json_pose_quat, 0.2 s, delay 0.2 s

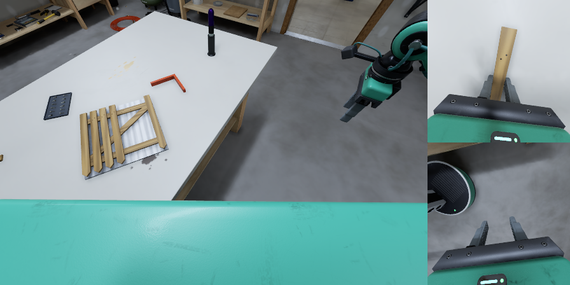R 461 -389 204, 0 -1 -100, 86 -50 0, 50. L 348 896 12, 0 0 -100, -89 -46 0, 26. Base. Camera 121 2 577, 52 0 -85, 1 -100 0
{"right": {"position": [0.461, -0.389, 0.204], "rotation": [0.003, 0.867, 0.499, -0.003], "gripper": 0.050}, "left": {"position": [0.348, 0.896, 0.012], "rotation": [0.001, 0.855, -0.519, 0.000], "gripper": 0.026}, "base": [0.000, 0.000, 0.000]}

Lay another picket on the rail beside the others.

{"left": {"position": [0.348, 0.896, 0.019], "gripper": 0.024}}
